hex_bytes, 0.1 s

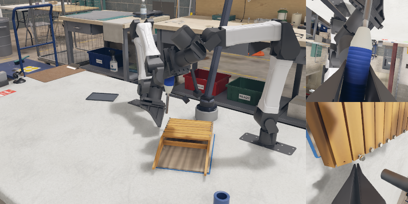R 17 574 1156, -22 77 -60, -10 -63 -77, 3. L 54 374 1151, -53 43 73, -82 -5 -57, 37. Camera 618, -1 38 92, 100 2 0

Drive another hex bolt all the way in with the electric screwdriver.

7FC7F97FB800800800F778077F380780D8057EFA34
